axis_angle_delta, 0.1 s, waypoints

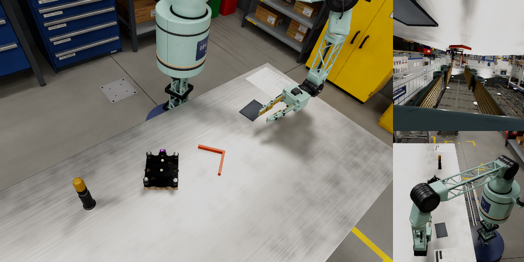R 610 -169 121, -40 -91 -11, 91 -41 3, 41. Base. Camera 684 -1148 1011, -26 59 -76, 86 51 9

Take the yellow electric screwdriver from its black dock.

position: -4.8 -8.9 1.8; rotation: 0.30 -0.25 -0.92 13.6; gripper: 6.2
base: 0.0 0.0 0.0
